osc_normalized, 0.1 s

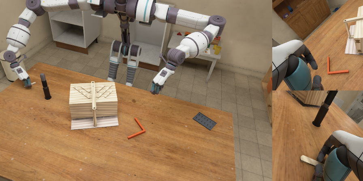R 570 -574 1, -5 10 -99, 56 83 5, 1, tips 24 42 133, 27 72 135, 8 54 90. L 563 432 273, 0 0 -100, -94 34 0, 8, tips 24 -38 133, 26 -79 136, 9 -54 93. Base. Camera 1588 532 1150, -74 -17 -65, -29 95 8

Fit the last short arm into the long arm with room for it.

[0.000, 0.001, 0.019, 0.000, 0.000, 0.000, 0.99, 0.005, 0.009, -0.006, 0.004, -0.007, 0.001, 0.000, -0.003, -0.012, 0.000, 0.000, 0.000, 0.000, 0.000, 0.000, 0.86, 0.000, 0.000, 0.000, 0.000, 0.000, 0.000, 0.000, 0.000, 0.000, 0.000, 0.000, 0.000]
